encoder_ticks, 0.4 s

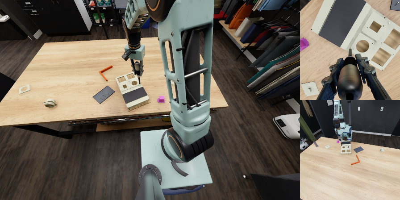R joints -21 26 -3 100 2 55 41, 493 162 936, -1 0 -100, 39 92 -1, 31. Torso joints 309. Base. Camera -13 129 1428, 50 -5 -87, -9 -100 0
1803,2345,2015,3181,2068,2672,2517,31,309,0,0,2048

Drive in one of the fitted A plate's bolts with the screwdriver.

1803,2356,2015,3183,2068,2658,2517,19,309,0,0,2048
